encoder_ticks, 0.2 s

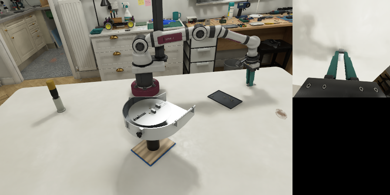R joints -85 77 34 -17 72 -36, 38 605 18, -2 14 -99, -98 -19 0, 17. Camera 993 50 613, -83 -4 -56, 1 100 -9
1076,2919,2439,1849,2867,1635,17

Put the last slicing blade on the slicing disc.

1079,2912,2441,1841,2887,1637,0
